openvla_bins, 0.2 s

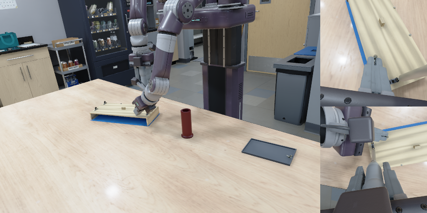R -67 -106 1038, 9 92 37, -92 -6 38, 36. L -99 22 1061, -43 44 79, 73 -34 59, 2. Base. Camera 487, -10 -92 -39

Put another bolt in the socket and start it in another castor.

128 130 128 128 128 128 0 128 128 128 128 128 128 0 128 128 128
